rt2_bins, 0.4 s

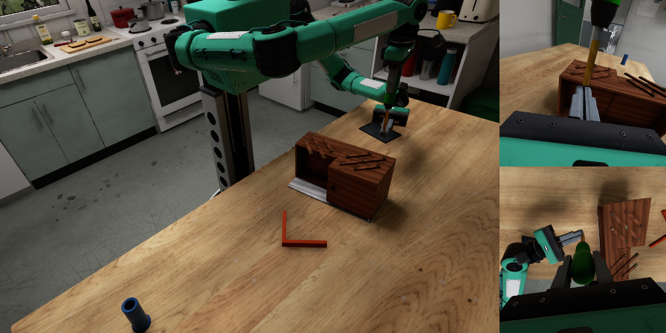R 591 126 1118, 0 0 -100, 20 -98 0, 34. L 588 135 950, 34 -93 -14, -94 -34 0, 2. Base. Camera 1002 -740 1544, -63 47 -61, 65 75 -10

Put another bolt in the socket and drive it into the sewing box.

0 128 128 122 128 128 128 254 128 128 128 128 128 128 255 128 128 128
